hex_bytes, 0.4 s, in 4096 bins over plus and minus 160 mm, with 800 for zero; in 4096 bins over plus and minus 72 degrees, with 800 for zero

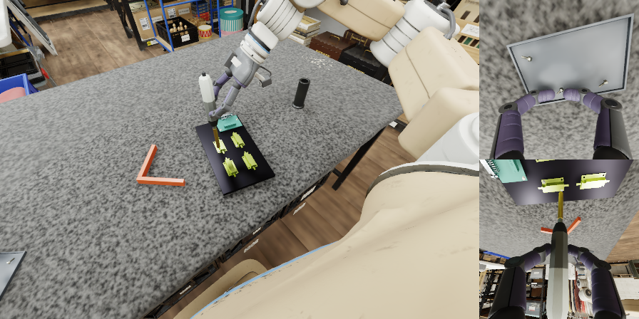R -67 312 401, -61 77 -19, 27 -3 -96, 20, tips 0 -18 146, 0 18 145. L -558 490 61, 1 100 0, -12 0 -99, 11, tips 0 14 130, 0 -14 130. Base. Head -37 52. Camera 492, 0 79 61, 100 0 0

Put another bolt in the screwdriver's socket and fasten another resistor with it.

800800800800800800F5A800800800800800800800800800800800800FFF8007C27F98008587FA800800800800800
